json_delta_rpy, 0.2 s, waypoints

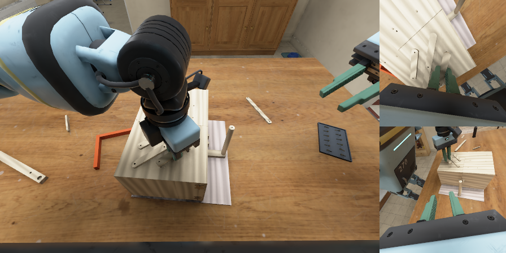R 431 -277 298, -26 78 -57, 95 33 1, 31. L 379 31 195, 1 -1 -100, -82 -58 0, 14. Base. Camera 206 -1 496, 62 0 -78, -1 -100 0

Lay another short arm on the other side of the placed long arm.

{"right": {"position": {"x": 0.0, "y": 0.4, "z": 0.1}, "rotation": {"roll": 0.1, "pitch": 0.0, "yaw": 0.1}}, "left": {"position": {"x": -1.9, "y": 1.9, "z": -11.0}, "rotation": {"roll": 0.3, "pitch": 0.3, "yaw": 0.5}, "grip": 0.00}}
